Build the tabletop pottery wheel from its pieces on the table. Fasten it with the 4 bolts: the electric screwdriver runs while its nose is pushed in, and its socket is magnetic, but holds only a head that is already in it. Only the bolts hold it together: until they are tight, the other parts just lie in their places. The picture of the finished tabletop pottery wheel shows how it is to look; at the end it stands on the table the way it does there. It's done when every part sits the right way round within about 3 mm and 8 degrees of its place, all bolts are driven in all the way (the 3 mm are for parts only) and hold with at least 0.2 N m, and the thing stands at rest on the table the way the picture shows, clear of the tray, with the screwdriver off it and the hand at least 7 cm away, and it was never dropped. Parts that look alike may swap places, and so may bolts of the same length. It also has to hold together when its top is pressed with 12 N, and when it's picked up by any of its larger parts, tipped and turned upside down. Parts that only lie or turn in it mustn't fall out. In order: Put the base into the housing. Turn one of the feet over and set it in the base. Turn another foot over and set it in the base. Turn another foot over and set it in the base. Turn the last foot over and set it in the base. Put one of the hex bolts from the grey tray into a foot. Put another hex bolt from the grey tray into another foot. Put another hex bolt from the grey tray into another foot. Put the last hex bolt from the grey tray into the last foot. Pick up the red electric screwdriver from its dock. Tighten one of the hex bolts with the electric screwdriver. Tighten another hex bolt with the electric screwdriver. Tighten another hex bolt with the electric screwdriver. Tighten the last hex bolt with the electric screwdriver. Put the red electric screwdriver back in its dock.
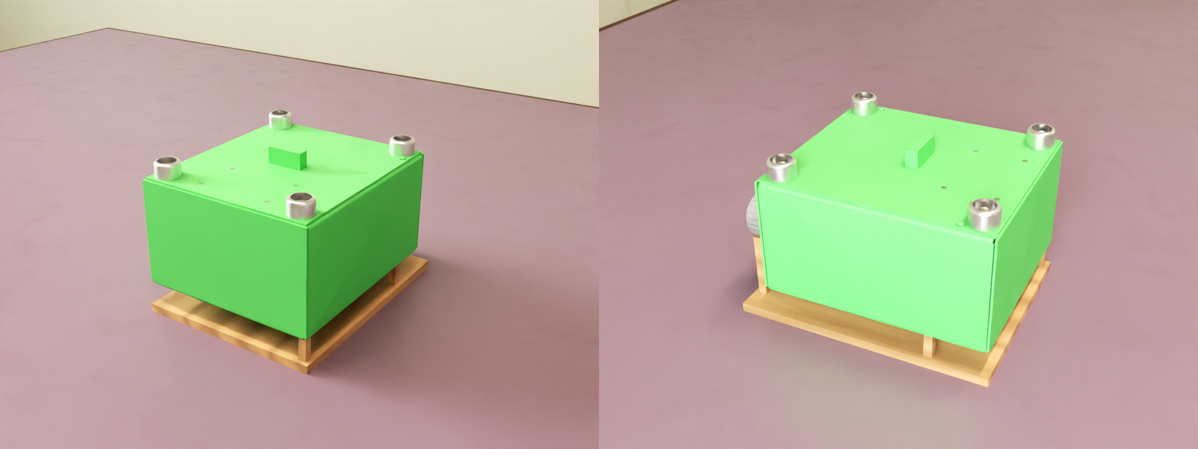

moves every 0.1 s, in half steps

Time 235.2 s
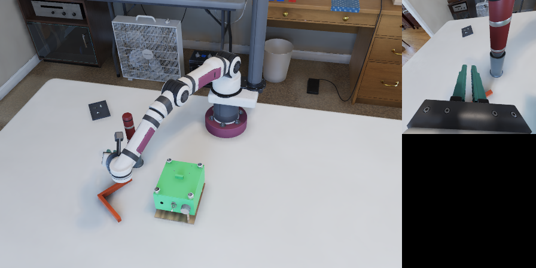C543 R415728478466552579591538514010

R464516558480530509500
R465516556480530509500
R470516553482530509500
R474516551482530509500
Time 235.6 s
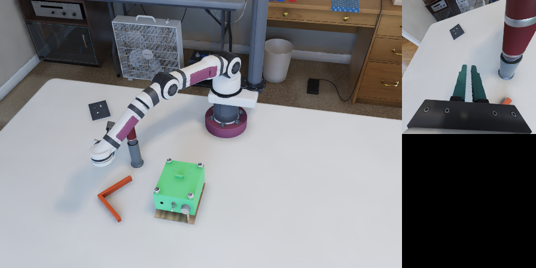C543 R408732490480561577589544487010

R476516550481530511500
R477516548481532511500
R478516549484532510500
R478516549484532510500
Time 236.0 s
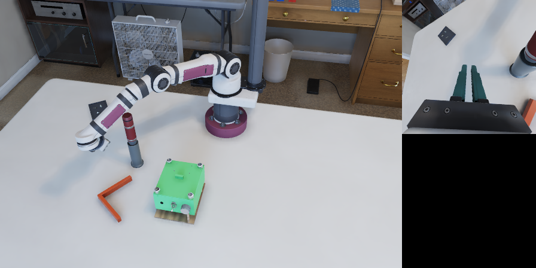C543 R403735501493570571579548461010

R480516548484532513500
R481514546484530513500
R482514545486532512500
R481514543486532512500
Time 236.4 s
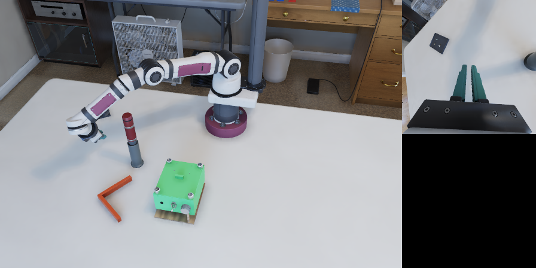C543 R399739511503577564562548438010

R482514545486532512500
R485512544487532513500
R485512544487532513500
R485512544487532513500
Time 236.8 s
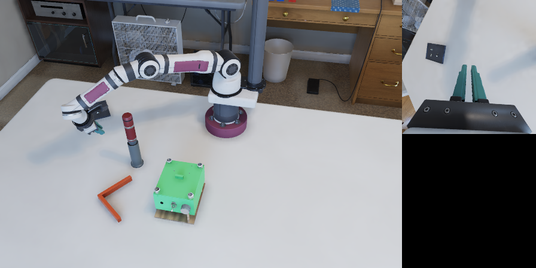C543 R396742521510584554541546421010

R486512543487534513500
R486510543488534511500
R486510543488534511500
R486510543490534512500
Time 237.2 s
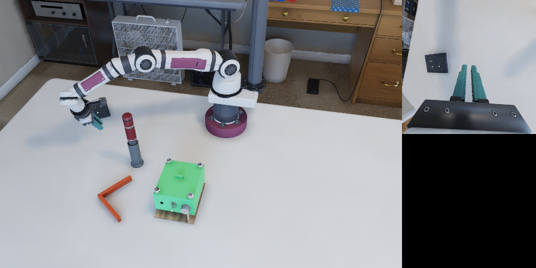C543 R393744530515589543515541410010

R487510541490534512500
R486508540490534512500
R486506540490532512500
R487506541490534512500
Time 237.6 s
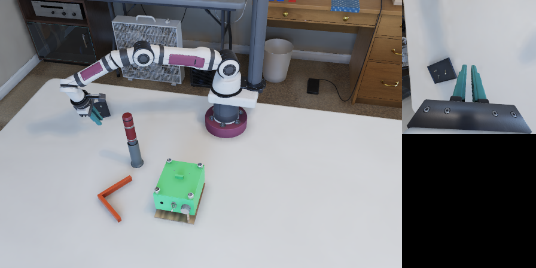C543 R390746537516593533491535407010

R486506543490534512500
R486506543490534512500
R489506542491534511500
R489506542493534512500
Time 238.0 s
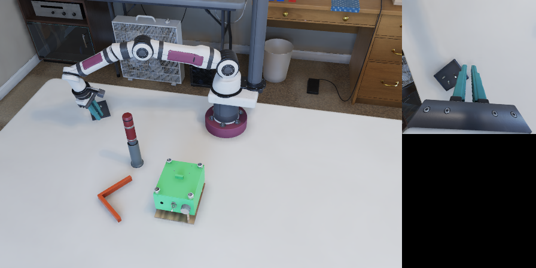C543 R388747548515597521461525411010

R489506542493534512500
R491504544491534511500
R489504545491536511500
R489504545493536512500
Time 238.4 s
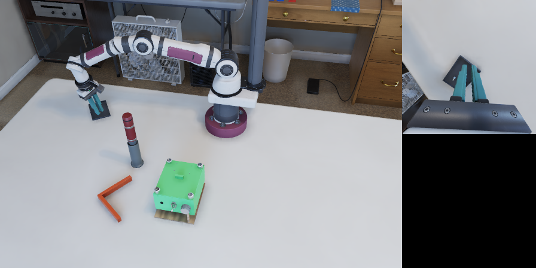C543 R385748557511599511437516424010

R492504545493534512500
R492502545491534511500
R491502547491536511500
R491504547494534511500
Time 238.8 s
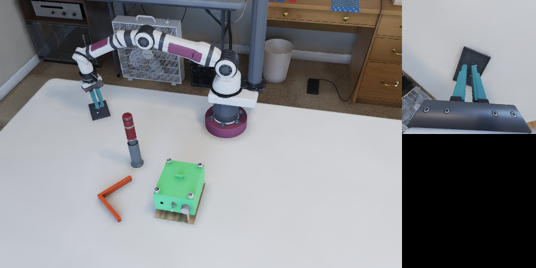C543 R383749567505600503418506443010

R495506542495530509500
R495512532497522507500
R496518517497512503500
R498518506499504502500
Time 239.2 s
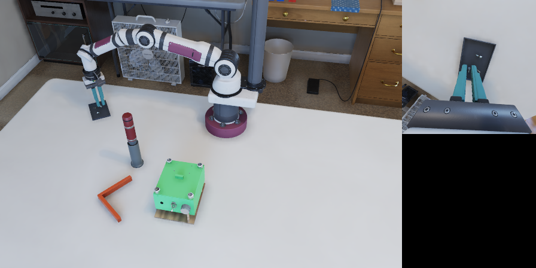C543 R382752573501600500411501454010

hold
hold
hold
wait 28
R500506500
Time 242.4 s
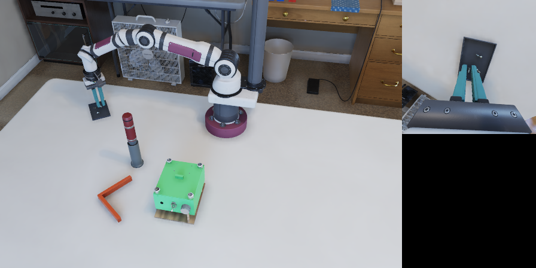C543 R382753573501600500411501454010

R498512499
R498514499
R499512502
R499508502
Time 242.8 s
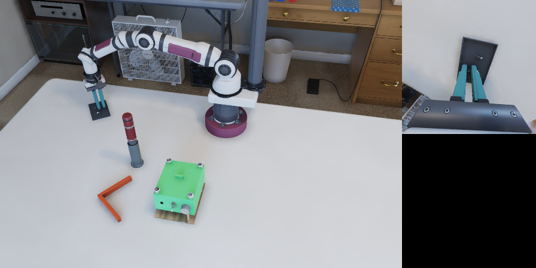C543 R382755573501600500411501454010

hold
hold
R500500500500500500496
hold
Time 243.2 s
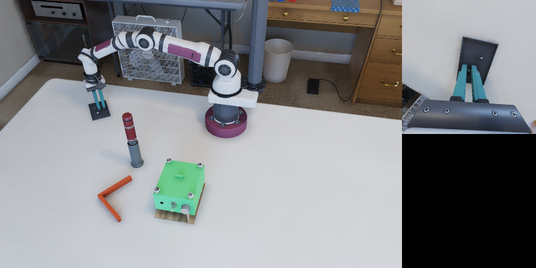C543 R382756573501600500411501454009

hold
R500500500500500500497
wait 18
R501500498
R504490495
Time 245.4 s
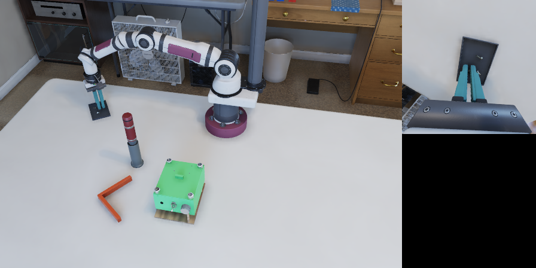C543 R382756573501600500411501454006

R506478492498500499500
R523470478491500495500
R545468460485500493500
R561470444480500489500
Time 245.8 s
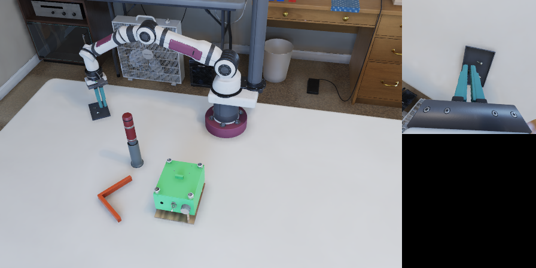C543 R387750568503600495411500454006

R568470431477500487500
R573470425476500486500
R574470424474500487500
R574472424474500487500
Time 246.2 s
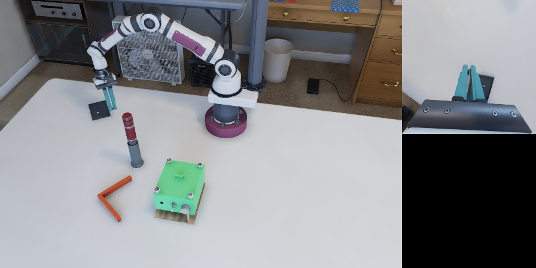C543 R400744555510598481411500454006

R576472425474500484500
R576474425474498484500
R574476424473498486500
R573476422473500486500
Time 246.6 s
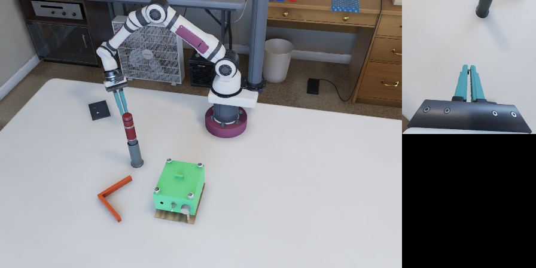C543 R418738537519590461411499454006

R571476424474500484500
R571476424474500484500
R574476424474500487500
R574476424474500487500
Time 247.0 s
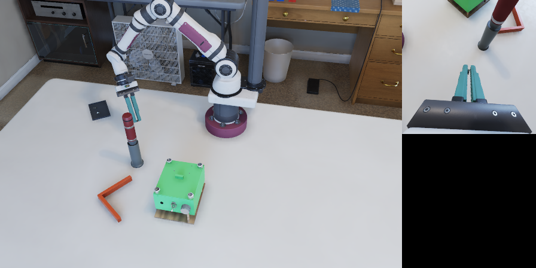C543 R434733520527580446411499454006

R573478425474500484500
R574478424474498484500
R577476423473498486500
R574478424473500486500
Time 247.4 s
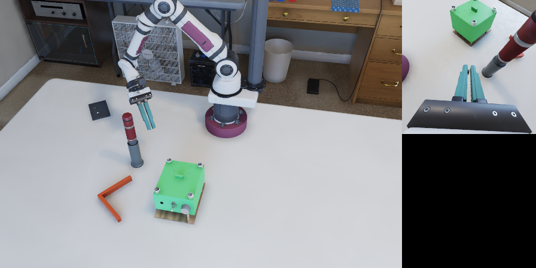C543 R450728504534566433411499454006

R570480426473500486500
R570482426474500487500
R573484425474500487500
R574484424474500487500
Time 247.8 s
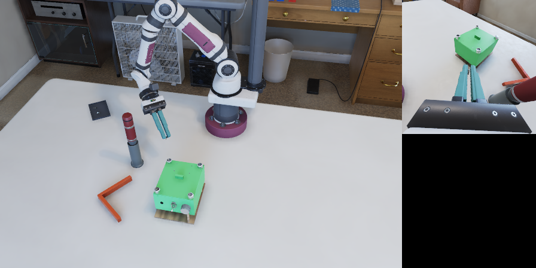C543 R465724488539550422411499455006

R574484424474500487500
R574484424473500486500
R574484424473500486500
R569488430476500488500
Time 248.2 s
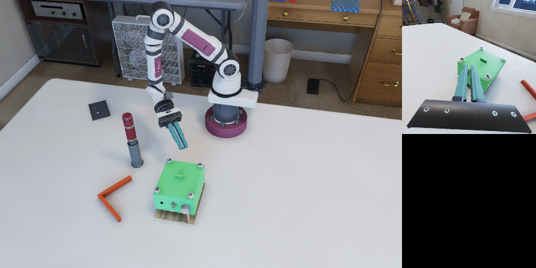C543 R481721471543531415411499455006

R562494439478500490500
R548502454482500491500
R533510468488500493500
R519516482493500497500
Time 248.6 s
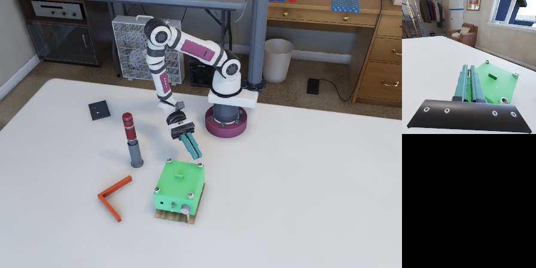C543 R491721461544517412411499455006

R508520493
R501516498
R500508500
R500504500
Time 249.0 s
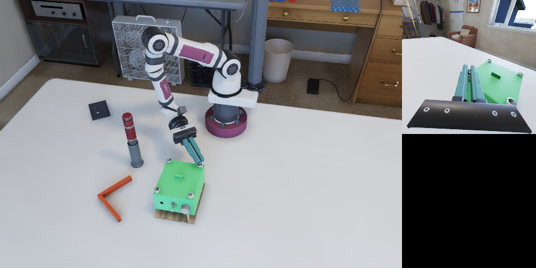C543 R492724460544516412411499455006

hold
hold
hold
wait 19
R500506500
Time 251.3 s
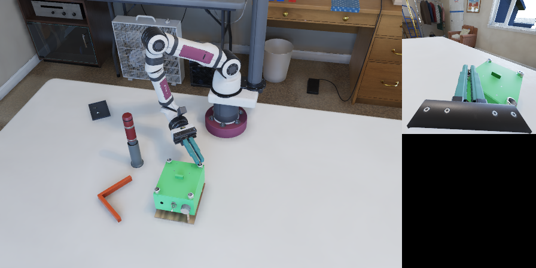C543 R492725460544516412411499455006

R500512500
R500510500
hold
hold
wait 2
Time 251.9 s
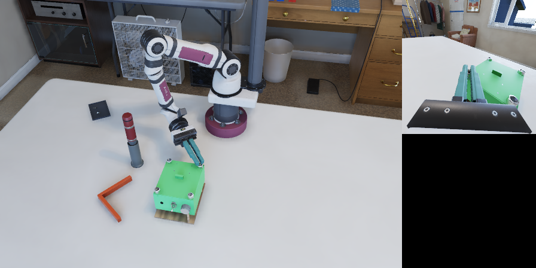C543 R492726460544516412411499455006

hold
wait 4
R500500500500500500508
hold
hold
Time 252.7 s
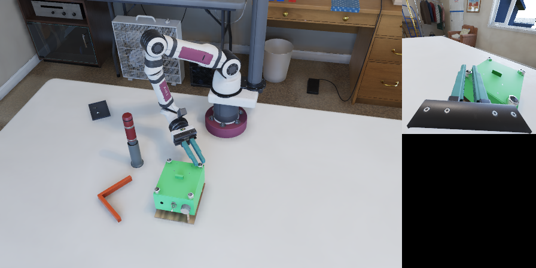C543 R492726460544516412411499455014

hold
hold
hold
hold
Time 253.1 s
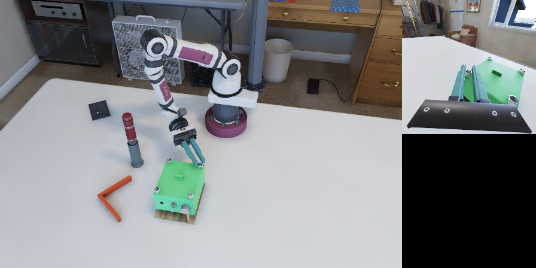C543 R492726460544516412411499455014

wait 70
R500498500
R497488503
R492478507503502500500
R477480522509510495500
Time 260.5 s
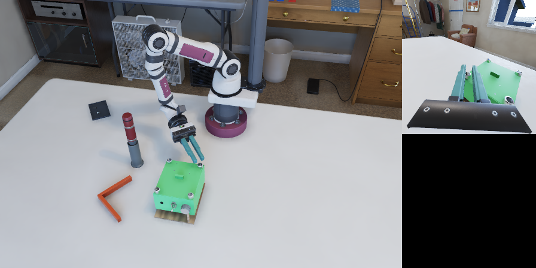C543 R491724461544517412410499456014

R459488539515518491500
R446498551517522488500
R439504556521524486500
R436508557524526486500
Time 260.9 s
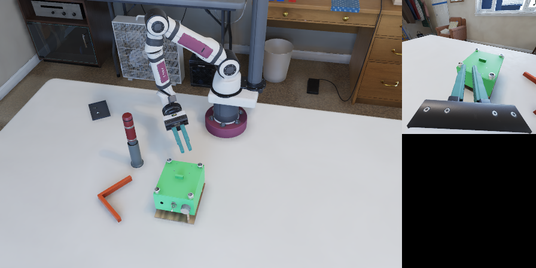C543 R479723473530527408405513473014

R435510558524526486496
R435512558523526488500
R435514558523526488500
R432514559524526486500
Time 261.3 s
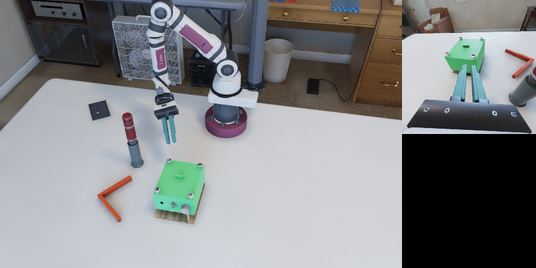C543 R465725485516540410404526495010

R431514560526526487500
R432512559524526489500
R434512557523528488500
R434512557524528486500
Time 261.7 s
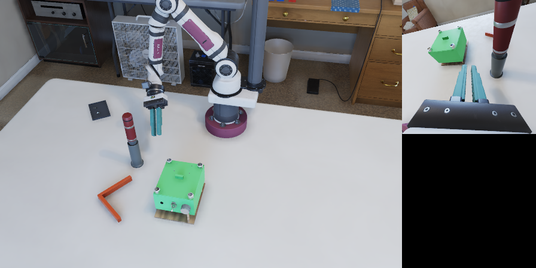C543 R451728498504554416408534518010

R432512559526526487500
R432514559524526489500
R432516559524526489500
R432516556526528487500
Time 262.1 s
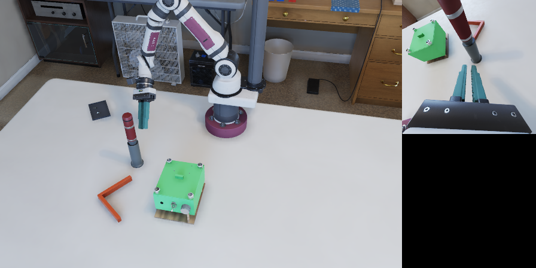C543 R437731510495568427417538541010

R432514556526528487500
R434514557524526489500
R434516557524526489500
R435518558524528489500
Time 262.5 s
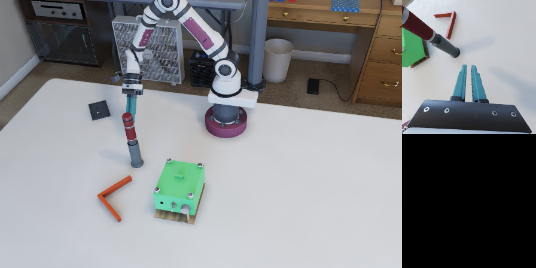C543 R425734521490579439428537559010

R437518560524528489500
R437518560526528487500
R437520560526528487500
R435520558524526489500
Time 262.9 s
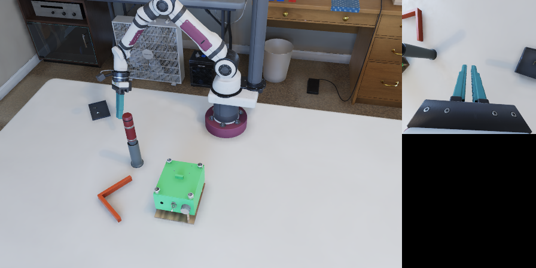C543 R410738535489590458448530580010

R432520559524526489500
R431520557524528489500
R431520557524528489500
R431522557524526489500
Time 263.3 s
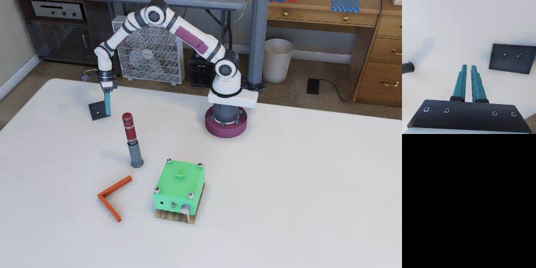C543 R397742546491596474465521591010

R432524559524526489500
R435524558524526489500
R439526554523524490500
R448526545521520493500
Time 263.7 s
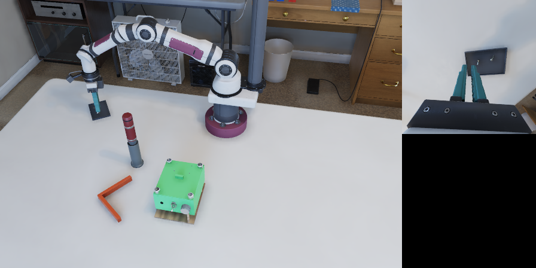C543 R382748559498600493485506599010

R461526536517516495500
R477524522511510496500
R490524510
R496516502
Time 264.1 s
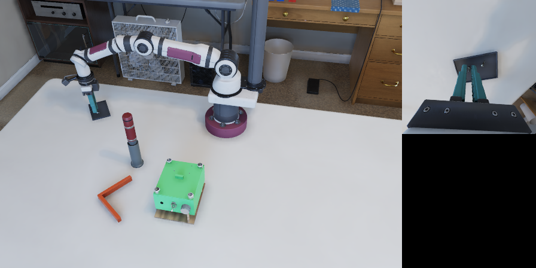C543 R378752564501600499492501600010

hold
hold
hold
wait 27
R500502500
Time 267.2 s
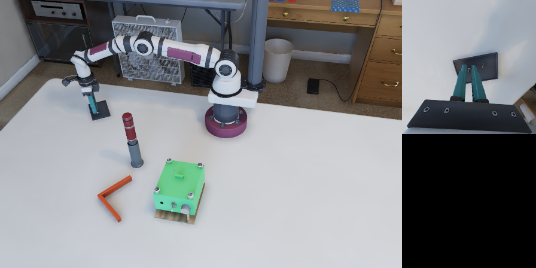C543 R378753564500600500492500600010

R500508503
R500512503
R500514500
R498512499
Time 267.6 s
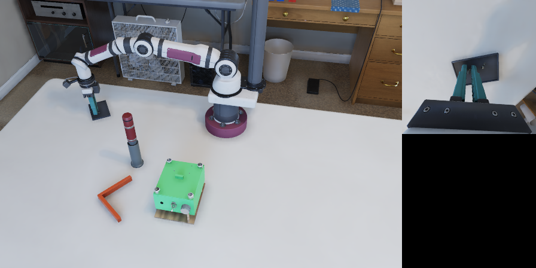C543 R378755564500600500492500600010

hold
R500502500
hold
hold
R500500500500500500496
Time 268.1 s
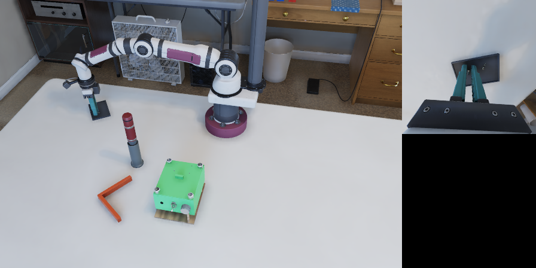C543 R378756564500600500492500600010

hold
hold
R500500500500500500497
hold
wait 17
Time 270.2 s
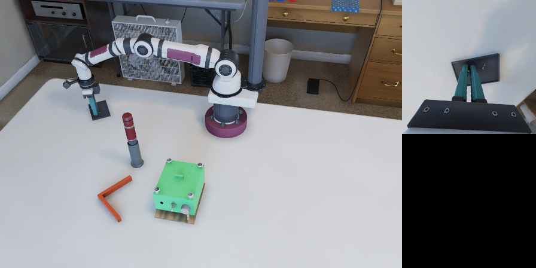C543 R378756564500600500492500600006

R502496501
R504484498499498502500
R510474490495496503500
R524470473489488507500
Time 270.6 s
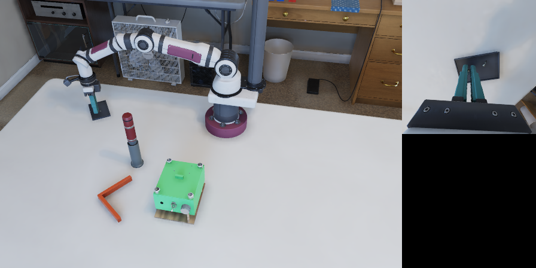C543 R379752562498600497489503599006

R541468459484482510500
R551470449479478514500
R557472445476476514500
R561474446476474514500
